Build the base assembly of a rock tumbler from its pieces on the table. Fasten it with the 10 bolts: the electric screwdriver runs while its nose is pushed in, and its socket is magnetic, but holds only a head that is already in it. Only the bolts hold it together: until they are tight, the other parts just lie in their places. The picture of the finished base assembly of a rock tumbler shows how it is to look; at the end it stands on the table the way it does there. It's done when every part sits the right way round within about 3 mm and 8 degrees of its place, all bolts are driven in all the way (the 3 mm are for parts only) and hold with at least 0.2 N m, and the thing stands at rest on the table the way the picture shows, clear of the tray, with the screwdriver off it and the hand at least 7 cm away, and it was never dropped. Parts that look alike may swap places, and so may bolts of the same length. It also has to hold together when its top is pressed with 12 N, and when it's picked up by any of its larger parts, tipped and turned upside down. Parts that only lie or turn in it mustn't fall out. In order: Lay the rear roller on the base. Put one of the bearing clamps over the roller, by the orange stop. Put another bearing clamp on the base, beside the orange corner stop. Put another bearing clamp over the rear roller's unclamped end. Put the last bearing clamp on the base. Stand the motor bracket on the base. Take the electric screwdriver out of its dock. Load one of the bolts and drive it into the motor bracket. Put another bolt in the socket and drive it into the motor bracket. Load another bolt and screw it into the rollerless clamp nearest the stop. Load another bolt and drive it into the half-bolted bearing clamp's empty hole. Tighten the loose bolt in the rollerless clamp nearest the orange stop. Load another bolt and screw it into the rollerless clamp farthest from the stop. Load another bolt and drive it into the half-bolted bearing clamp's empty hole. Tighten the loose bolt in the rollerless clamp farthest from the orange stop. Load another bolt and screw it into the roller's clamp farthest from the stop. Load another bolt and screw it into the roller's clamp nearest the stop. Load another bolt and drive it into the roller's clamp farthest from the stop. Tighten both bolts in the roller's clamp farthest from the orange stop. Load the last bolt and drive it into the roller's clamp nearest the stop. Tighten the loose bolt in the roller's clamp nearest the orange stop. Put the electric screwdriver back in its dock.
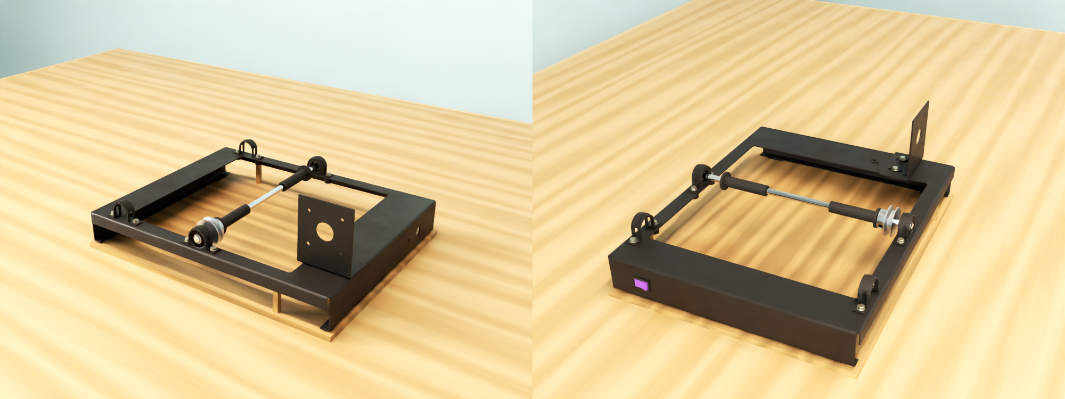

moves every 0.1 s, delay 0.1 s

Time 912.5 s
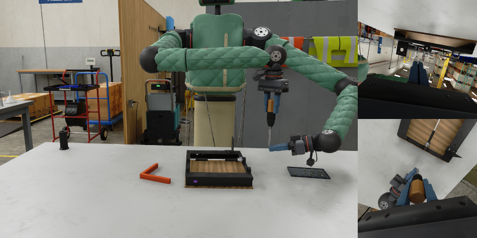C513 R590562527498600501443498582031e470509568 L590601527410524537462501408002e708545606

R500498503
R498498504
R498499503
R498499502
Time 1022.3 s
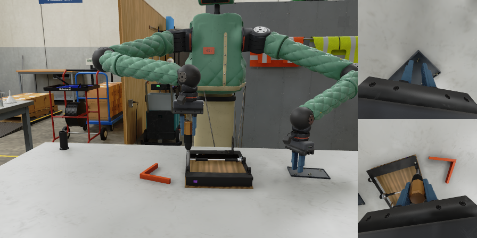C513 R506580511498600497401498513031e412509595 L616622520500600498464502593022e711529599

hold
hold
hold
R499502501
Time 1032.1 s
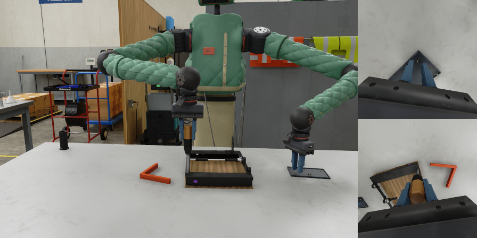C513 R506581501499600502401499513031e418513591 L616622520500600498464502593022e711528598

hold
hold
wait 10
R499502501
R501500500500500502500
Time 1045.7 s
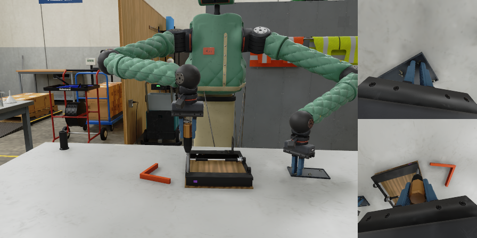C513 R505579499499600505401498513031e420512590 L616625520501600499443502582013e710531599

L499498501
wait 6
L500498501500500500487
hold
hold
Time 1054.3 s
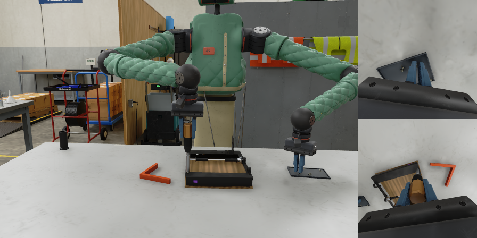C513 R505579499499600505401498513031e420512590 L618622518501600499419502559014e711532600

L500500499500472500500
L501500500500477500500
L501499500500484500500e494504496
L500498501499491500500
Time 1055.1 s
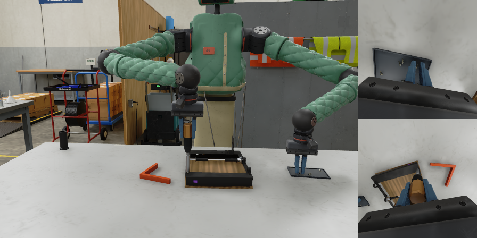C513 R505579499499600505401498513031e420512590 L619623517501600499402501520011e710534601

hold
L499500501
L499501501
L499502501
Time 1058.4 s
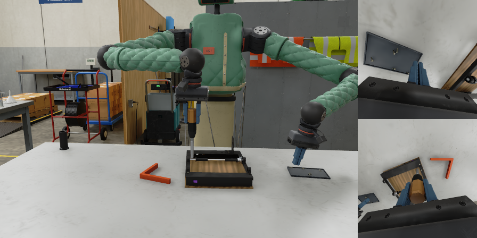C513 R512562501499600504403498525031e421504587 L614613519474596512404476486002e714534606

R543485517499513500500 L483476504520476520500
R543492517499512500500 L482480506522477519500
R544497518499512500500 L479484506524479518500
R544499518499512500500 L476487507525481517500
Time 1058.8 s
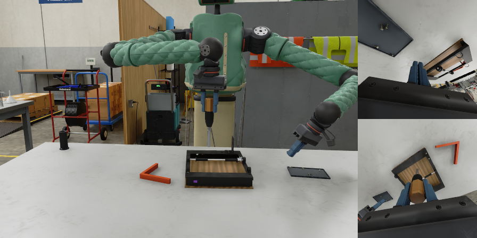C513 R530557507498600503410497543031e430504582 L607604521443578525425463445002e714538609

R547499519499512500500 L474490507528482517500
R546497518499512500500 L475493507529484516500e483524497
R547497519499512500500 L475495507529486516500
R547497519499512500500 L477497506529489515500
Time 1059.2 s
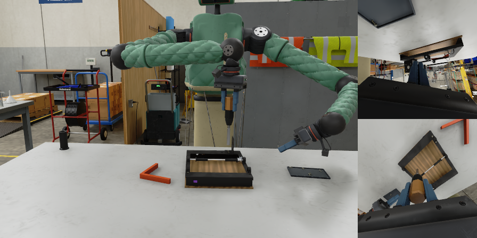C513 R551557514498600502419498558031e442506576 L597602524420550534450478416002e710547610

R547497518499512500500 L481498505525492512500
R547497518499513500500 L485498503518495509500
R543498517499512500500 L491499502511497505500
R540499517499511500500
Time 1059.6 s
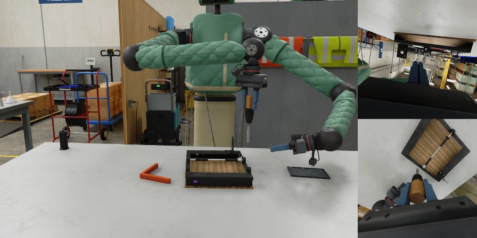C513 R571557521498600501431498572031e456508571 L590602526411525538461500408002e705555611

R533499514499509500500
R528500511499507499500 L499498502
R521502508499506499500
R515502506499504500500
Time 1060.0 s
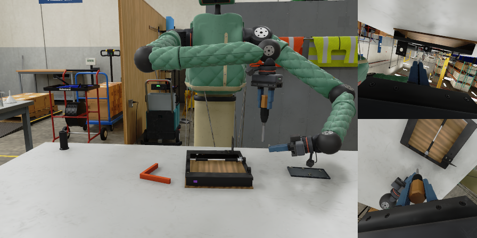C513 R585558525498600500441499580031e466509569 L589602527410524538462502408002e705555611

R509501504499503500500
hold
hold
hold
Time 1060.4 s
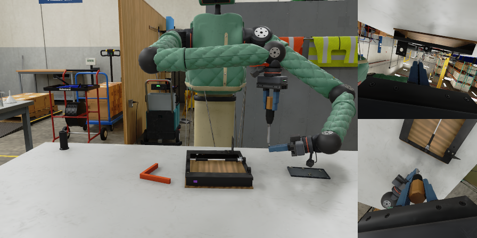C513 R589559526498600499444500583031e468510568 L589602527410524538462502408002e705555611

R499497502
hold
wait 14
R500498502
R502500504
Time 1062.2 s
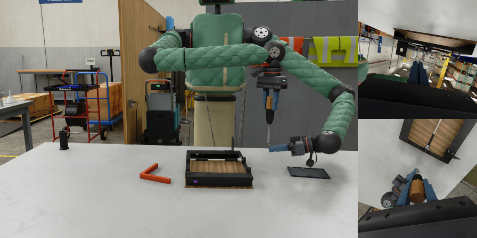C513 R589559526498600499444500583031e468510568 L589602527410524538462502408002e705555611

R504502505
R503503504
R500503503
hold
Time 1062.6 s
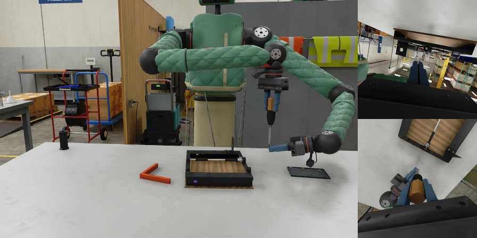C513 R590561527498600499444500583031e469511568 L589602527410524538462502408002e705555611

hold
R499498501
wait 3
R499498501
R500499501
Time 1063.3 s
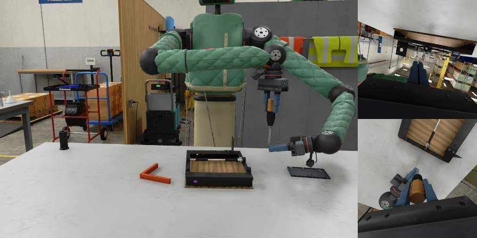C513 R590562527498600499444500583031e469511568 L589602527410524538462502408002e705555611

R501500501
R501500501500500500500
R500500502
R499499503
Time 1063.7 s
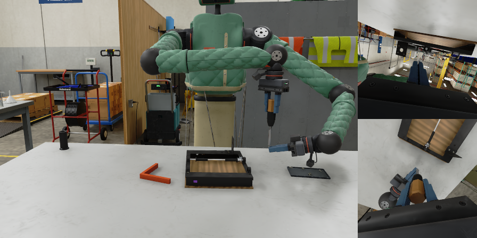C513 R590562527497600500444499583031e470511568 L590602527410524538462502408002e705555611

R497499503
R496499502
R497499500
hold
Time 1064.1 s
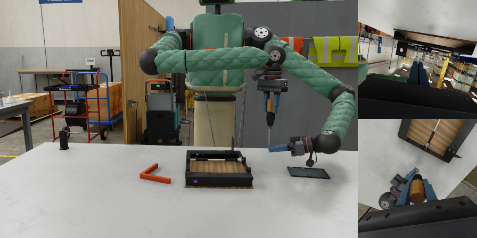C513 R590562527499600499444500583031e468511569 L589602527410524537462502408002e705555610

R500500499
R501499500
R501499501
hold
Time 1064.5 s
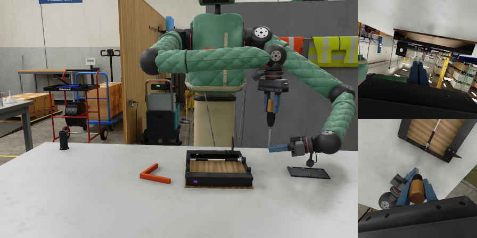C513 R590562527498600500444499583031e470511568 L589602526410524537462502408002e705555611

R499499503
hold
R498499503
R498499502 L499497501
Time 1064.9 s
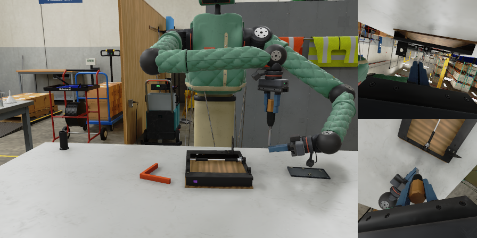C513 R590562527498600499444500583031e469511568 L589602527410524538462502408002e705555611

R498499501
R499499500
R499499500
R500499500
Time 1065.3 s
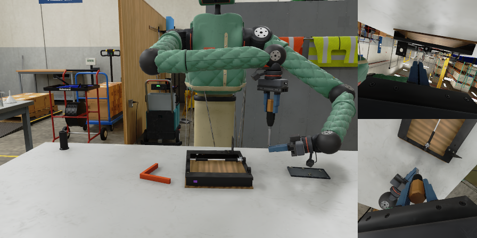C513 R590562527498600500444499583031e469511568 L589602527410524537462502408002e705555611

R500499501
hold
R499498502
hold
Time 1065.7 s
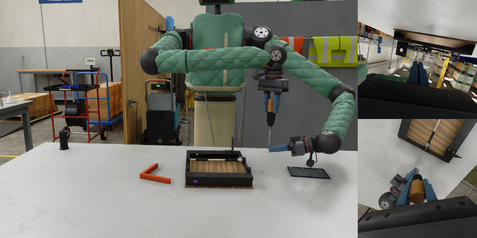C513 R590562527498600500444499583031e469511568 L589602527410524537462502408002e705555611

hold
hold
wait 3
R499499501500495500500
R499499501500487500500
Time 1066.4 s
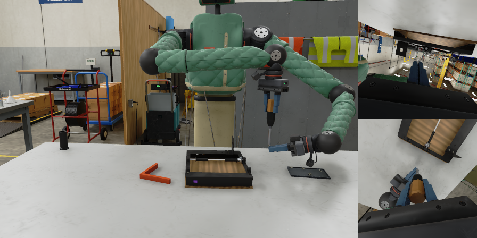C513 R590562527498600500441499581031e469511568 L589602527410524537462502408002e705555611

R499498501500478500500
R499498501500469500500
R499498501500464500500
R499499501500462500500
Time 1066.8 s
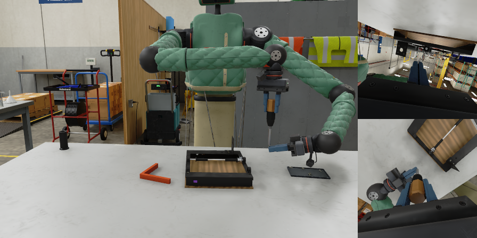C513 R590562527498600499413499550031e469508568 L589602527410524537462502408001e705555611

R499499502500463501500
R500498502499462501500
R500498501500462500500
R499499501500463500500
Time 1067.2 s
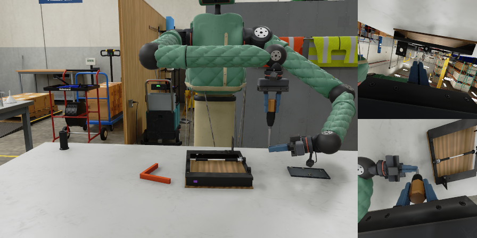C513 R589562528498600498400498497031e469504567 L589602527410524537462502408002e705555611

R499499501500462500500
R499498502500462500500
R500498502500463501500
R500498502500472501500
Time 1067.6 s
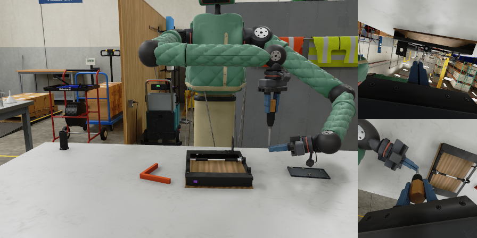C513 R589562528499600497417498444031e469502567 L589602527410524538462502408001e705555611

R500497501500488500500
hold
hold
hold
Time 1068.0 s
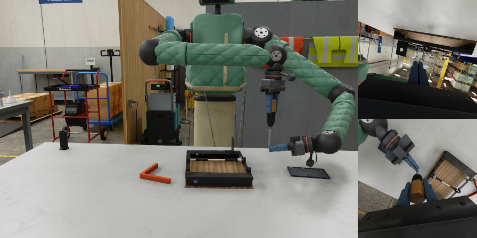C513 R589562528499600497424498435031e469501567 L589601527410524538462502408002e705555611

Re505485497 L499499501500500500518
Le494502494
hold
hold
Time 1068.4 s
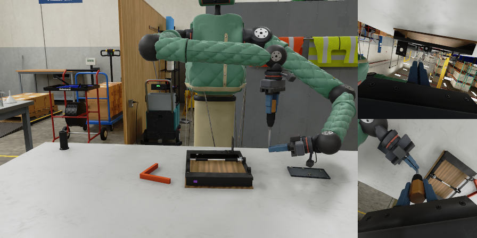C513 R589562528500600497424498435031e469496566 L589601526410523538462502408020e705554610

hold
R498498501
hold
hold
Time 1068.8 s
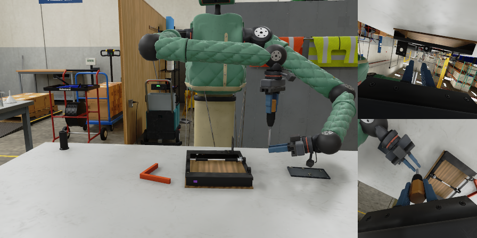C513 R589562528500600497424498435031e469496566 L589602527410523538462502408020e705554610

hold
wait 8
R499494502 L503497500
R499485501 L512495497
R494480495500504500500 L523493495498500496500
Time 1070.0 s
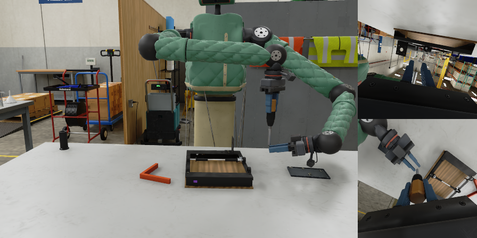C513 R589559527500600497423498436031e469495566 L593601525410524538462502408020e706554610

R483483483500513500500 L533492498493501487500
R473489472501520500500 L541494502489501478505
R468494466501523500500 L549500506485502471500
R468499466500523500500 L551506507484503469500
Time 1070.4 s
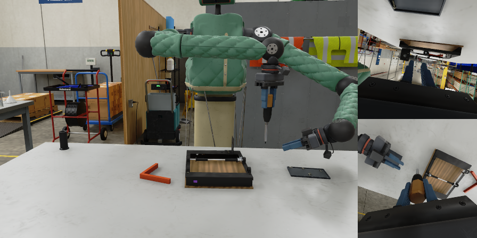C513 R580556517499600499410498456031e463493567 L609600525421552533460499408025e717540613

R471503470500521500500 L549510506485503470497e520464504
R476507476500518500500 L541512506488503473500
R480511479500517500500 L535513504489502476500
R485513483500515500500 L527516504490502479500
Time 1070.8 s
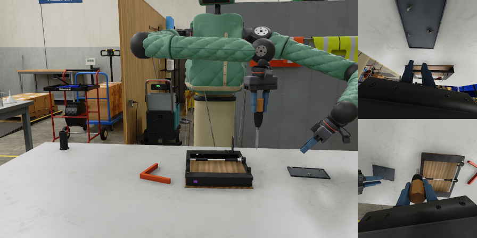C513 R569560506499600500401499484031e459495568 L628605526450584521456497410022e726526617

R488515487500513500500 L522517503492502481500
R488518489500513500500 L521518503492503481500
R489519490500513500500 L518518503493503482500
R489517491500512500500 L518520503493502482500
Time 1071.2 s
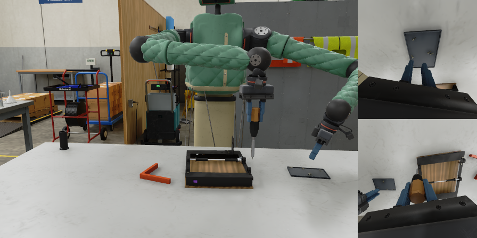C513 R565568500498600500400498503031e459499569 L638613527475596512452498412022e727524617

R492512493500509500500 L517519502493502483500
R494509496500506500500 L517518503493502484500
L514514502494502487500
R499499501500501500500 L509509502496501490500
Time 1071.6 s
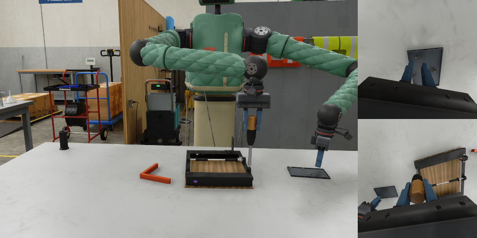C513 R562573498499600501401498513031e459502569 L645621527496600502450500414022e726525617

hold
L500500502
R499497501
hold
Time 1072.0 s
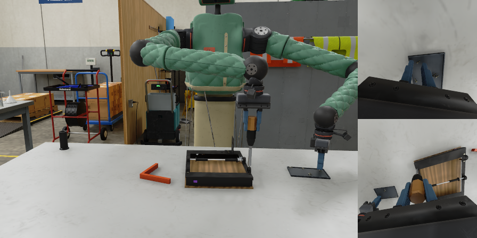C513 R562573497498600501401498513031e459502569 L646622527501600501449501414022e726525617

hold
hold
hold
hold
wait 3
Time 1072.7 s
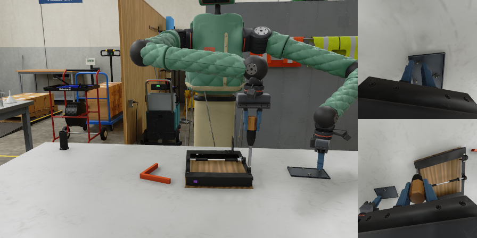C513 R562573497498600501401498513031e459502569 L646622527501600501449501414022e726525617

hold
hold
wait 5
R499499501
R501505500
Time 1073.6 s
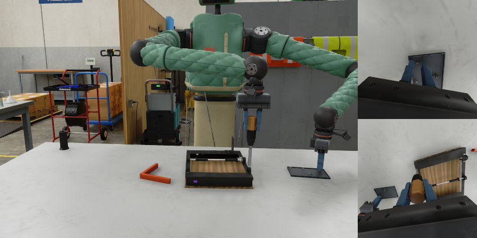C513 R562573497498600501401498513031e459502569 L646622527501600501449501414022e726525617

R502510499
R501510500
R500507501
R499503502
